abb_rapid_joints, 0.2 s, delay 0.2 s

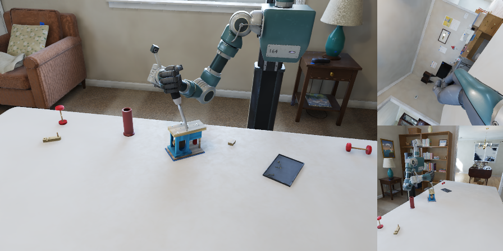R joints 6 24 36 104 106 -57 37, 509 -334 320, 34 89 30, 93 -37 6, 0, tips 36 65 102, 20 41 66, 5 39 66, -10 34 66, -22 30 63. Torso joints 649. Base. Camera 1397 -197 662, -85 -12 -51, -15 99 1
MoveAbsJ [6.3,24.0,36.5,104.2,106.4,-57.4,36.7], vmax, fine, tool0;
g_MoveTo 0.0;
Set_thumb [35.7,65.4,101.6];
Set_index [20.5,41.0,65.5];
Set_middle [5.4,39.3,66.4];
Set_ring [-9.5,34.5,65.6];
Set_little [-21.7,29.9,63.2];
Set_torso [648.9];
Set_base [0.0,0.0,0.0];

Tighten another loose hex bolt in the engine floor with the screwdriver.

MoveAbsJ [6.2,24.0,36.5,104.3,106.4,-57.4,36.8], vmax, fine, tool0;
Set_thumb [34.3,67.8,100.5];
Set_index [21.0,45.9,55.6];
Set_middle [6.3,44.3,54.4];
Set_ring [-10.3,39.5,46.7];
Set_little [-22.0,40.5,46.2];
